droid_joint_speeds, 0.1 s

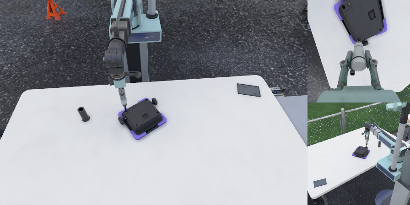R joints 4 94 66 66 0 -94 -103, 639 -39 231, 0 1 -100, 99 15 0, 34. Torso joints 685. Base. Camera 1258 71 949, -61 5 -79, 9 100 0

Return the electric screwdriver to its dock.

[0.01, -0.01, 0.003, 0.003, 0.00, 0.01, -0.01, 0.76, 0.000, 0.000, 0.000, 0.00]
